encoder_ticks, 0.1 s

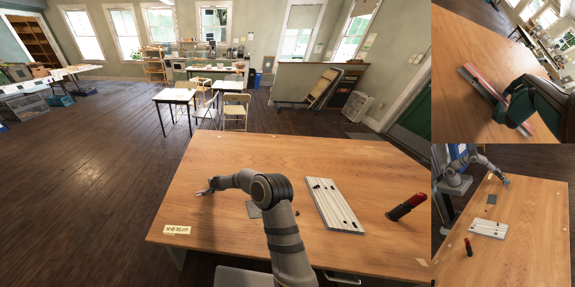R joints -11 52 21 92 90 -13 -100, 543 263 4, 1 0 -100, 91 42 1, 6, tips 15 26 90, 15 51 92, 5 38 53. Torso joints 505. Base. Camera 27 171 733, 80 11 -59, 13 -99 0
1921,2637,2292,3091,3071,1898,908,6,15,26,90,15,51,92,5,38,53,505,0,0,2048

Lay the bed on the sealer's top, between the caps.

1953,2608,2333,3102,3155,1875,810,0,16,33,87,16,44,88,5,38,53,505,0,0,2048
